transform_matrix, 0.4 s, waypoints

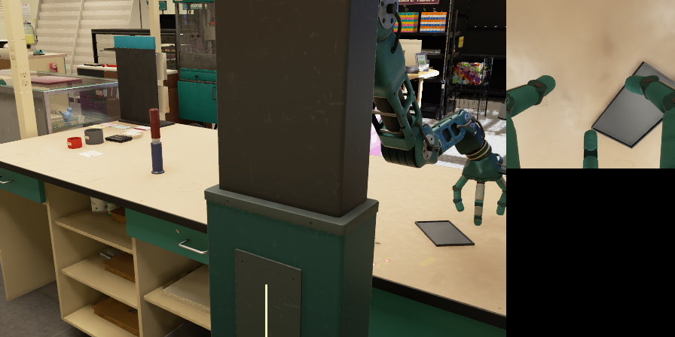R 615 -113 59, 4 -4 -100, -65 76 -6, 91, tips 0 -54 153, 46 27 153, -46 26 153. Base. Camera -713 -377 543, 77 57 -28, 60 -80 -1
matrix: -0.760 -0.648 0.036 0.615 -0.649 0.759 -0.042 -0.113 0.000 -0.055 -0.998 0.059; gripper: 0.091; thumb: 0.000 -0.054 0.153; index: 0.046 0.027 0.153; middle: -0.046 0.026 0.153
base: 0.000 0.000 0.000

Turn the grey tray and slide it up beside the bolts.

matrix: -0.766 -0.642 0.035 0.613 -0.643 0.765 -0.042 -0.112 0.000 -0.055 -0.998 0.051; gripper: 0.093; thumb: 0.000 -0.055 0.153; index: 0.048 0.027 0.153; middle: -0.048 0.028 0.153
